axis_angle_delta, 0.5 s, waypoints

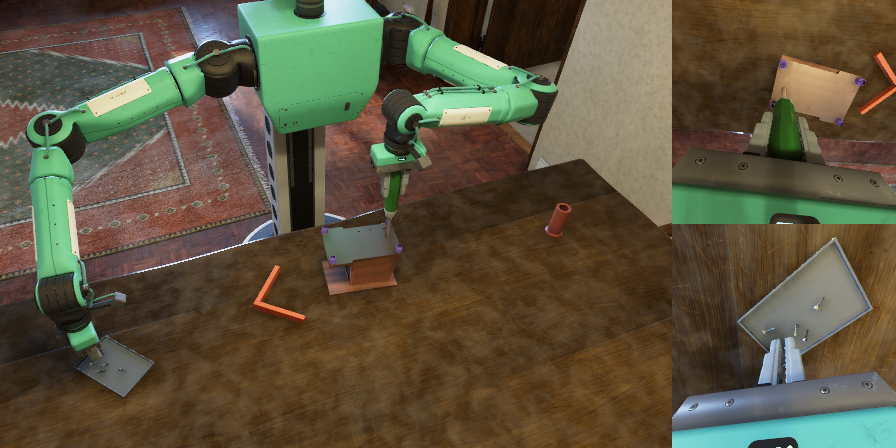R 521 -671 42, -1 0 -100, 98 22 0, 6. L 488 46 278, 0 0 -100, -9 -100 0, 29. Camera 1303 -425 1096, -65 27 -71, 36 93 2

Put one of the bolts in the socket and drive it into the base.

right position: 0.0 0.0 0.0; gripper: 0.8
left position: 0.0 0.1 -0.5; gripper: 0.1
